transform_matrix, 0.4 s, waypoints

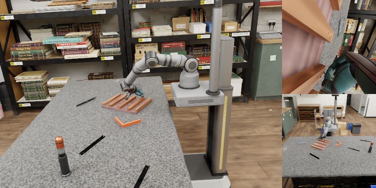R 376 -190 38, -77 -1 -64, 1 -100 0, 0, tips 15 34 90, 16 45 92, 5 36 58. Base. Camera 391 1571 743, 0 -93 -36, -100 2 -6
matrix: 0.639 0.010 -0.769 0.376 0.007 -1.000 -0.007 -0.190 -0.769 -0.001 -0.639 0.038; gripper: 0.000; thumb: 0.015 0.034 0.090; index: 0.016 0.045 0.092; middle: 0.005 0.036 0.058
base: 0.000 0.000 0.000

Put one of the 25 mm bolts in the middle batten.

thumb: 0.016 0.036 0.090; index: 0.016 0.044 0.091; middle: 0.005 0.036 0.059
